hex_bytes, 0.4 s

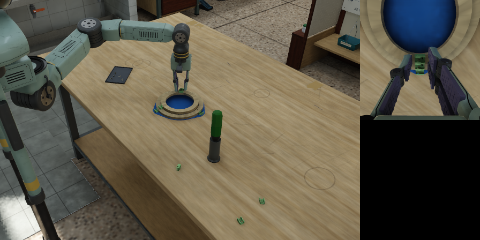R 5 865 1332, 0 100 0, -99 0 10, 27. Base. Camera 927, 0 62 78, 100 0 0

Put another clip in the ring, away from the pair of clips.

B967A27A1809806801BBC800800800
